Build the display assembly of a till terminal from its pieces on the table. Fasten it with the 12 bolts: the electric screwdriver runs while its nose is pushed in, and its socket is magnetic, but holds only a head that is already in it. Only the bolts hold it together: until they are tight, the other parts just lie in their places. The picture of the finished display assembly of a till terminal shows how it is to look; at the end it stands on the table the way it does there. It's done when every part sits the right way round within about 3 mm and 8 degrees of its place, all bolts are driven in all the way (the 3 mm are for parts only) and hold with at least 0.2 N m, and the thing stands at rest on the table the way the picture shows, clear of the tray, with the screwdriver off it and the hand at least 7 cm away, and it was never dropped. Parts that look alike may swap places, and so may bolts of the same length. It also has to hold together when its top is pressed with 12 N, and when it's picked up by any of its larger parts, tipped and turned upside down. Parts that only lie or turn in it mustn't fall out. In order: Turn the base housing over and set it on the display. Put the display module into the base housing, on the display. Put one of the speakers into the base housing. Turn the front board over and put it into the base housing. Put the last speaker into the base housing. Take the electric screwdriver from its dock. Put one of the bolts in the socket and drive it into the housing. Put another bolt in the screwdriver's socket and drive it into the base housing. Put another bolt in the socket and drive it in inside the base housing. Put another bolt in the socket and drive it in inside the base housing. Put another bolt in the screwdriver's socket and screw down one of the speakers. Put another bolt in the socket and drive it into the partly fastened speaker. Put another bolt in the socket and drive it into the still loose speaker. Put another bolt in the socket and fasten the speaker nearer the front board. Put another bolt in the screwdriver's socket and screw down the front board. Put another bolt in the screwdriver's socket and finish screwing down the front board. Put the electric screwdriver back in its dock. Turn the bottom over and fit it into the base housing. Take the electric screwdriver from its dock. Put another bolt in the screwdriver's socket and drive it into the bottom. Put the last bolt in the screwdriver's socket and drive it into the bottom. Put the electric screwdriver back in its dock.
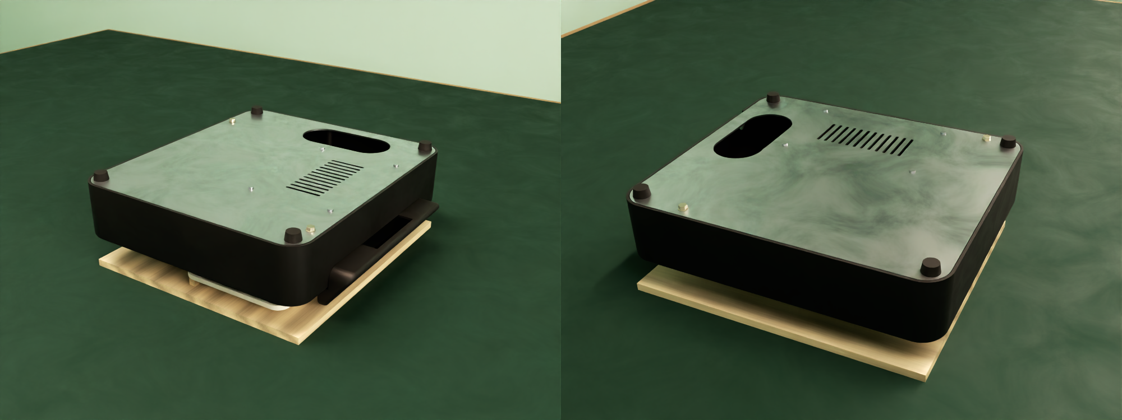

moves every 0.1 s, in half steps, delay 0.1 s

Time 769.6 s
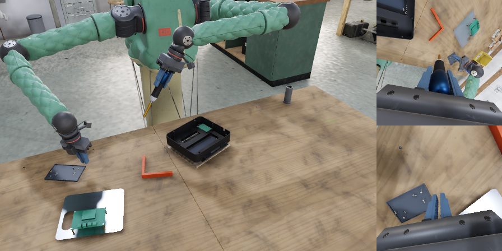C535 R385710491512599511595491471007e302618580 L470641529449584480441449437034e609589598

R447548491489492510500
R473546496495496506500
R492534498
R499522502
R501510503
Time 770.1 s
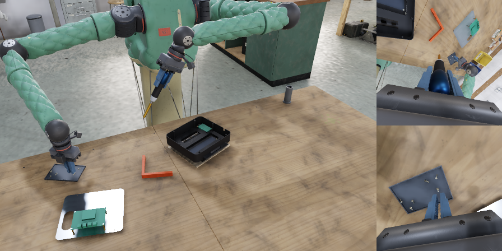C535 R371721488503600503598498478007e300619582 L470641528449584480441449437034e609589598

R501502503497500501500
hold
hold
hold
hold
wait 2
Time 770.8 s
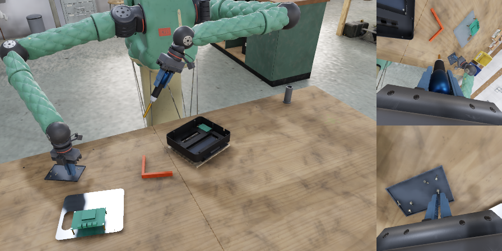C535 R371723488503600502598498478007e300619582 L470641528449584480441449437034e609589598

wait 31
R501498503
R501504503
R501510503500498500500
R501510503
R501508503
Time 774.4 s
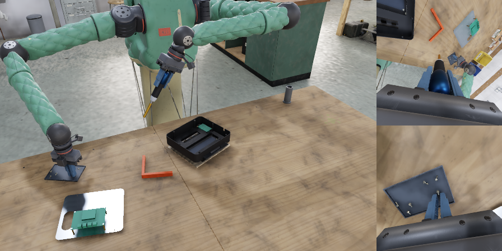C535 R371725488503600502598498479007e301620582 L470641529449584480441449437034e609589598

hold
R501498503500500500493
hold
hold
hold
